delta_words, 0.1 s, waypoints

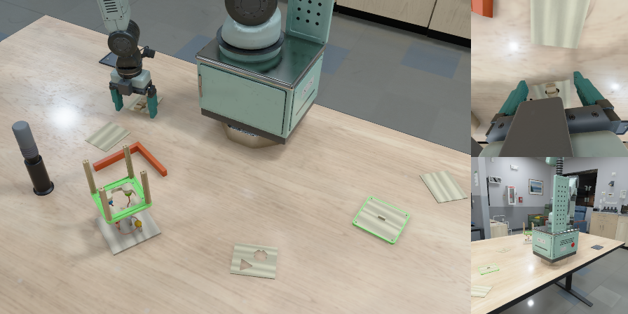R -265 870 1081, 1 100 0, -95 1 31, 94. Camera 893, 1 70 72, 100 -1 0

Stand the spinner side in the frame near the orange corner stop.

R down 2 tipaway 0
